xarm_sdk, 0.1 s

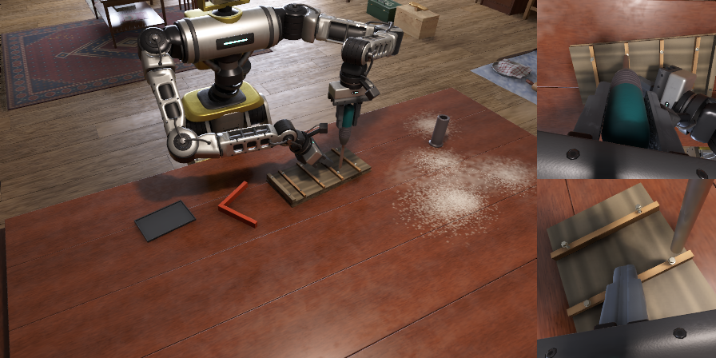R 362 196 42, 10 71 -70, 99 -14 0, 0. L 417 204 222, 0 0 -100, -18 -98 0, 34. Base. Camera 1241 -427 880, -69 32 -65, 43 90 -1
right.set_servo_cartesian([362.2, 196.2, 41.9, -179.7, -45.9, 81.9])
right.set_gripper_position(0)
left.set_servo_cartesian([416.7, 204.2, 222.3, -180.0, 0.2, -10.6])
left.set_gripper_position(265)
base.move(0.0, 0.0, 0.0)

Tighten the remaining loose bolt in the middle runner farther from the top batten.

right.set_servo_cartesian([362.3, 194.7, 36.2, -179.6, -45.2, 81.7])
left.set_servo_cartesian([420.6, 200.8, 222.7, -180.0, 0.1, -10.6])
left.set_gripper_position(3)
base.move(-0.2, 0.0, 0.0)
